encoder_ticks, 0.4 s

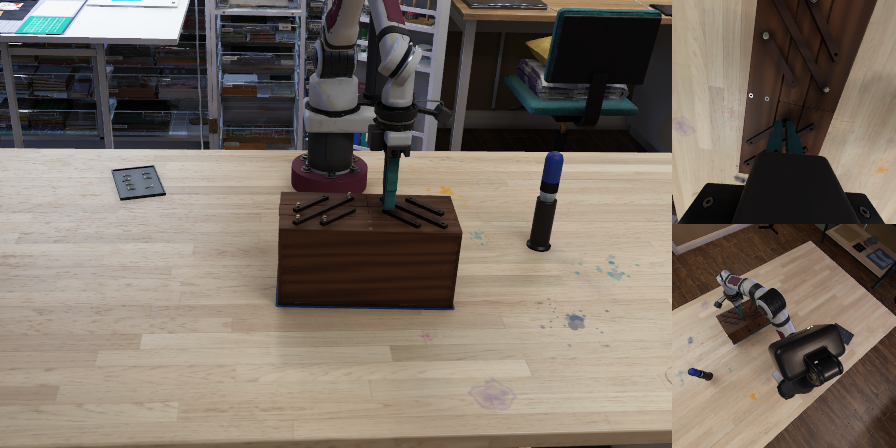R joints -8 31 89 -19 72 74, 432 61 178, -1 0 -100, -100 -7 1, 4. Camera 1669 -161 808, -87 9 -48, 8 100 4
1958,2398,3058,1828,2863,2893,4

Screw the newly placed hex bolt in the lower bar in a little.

1958,2398,3063,1829,2853,3491,0
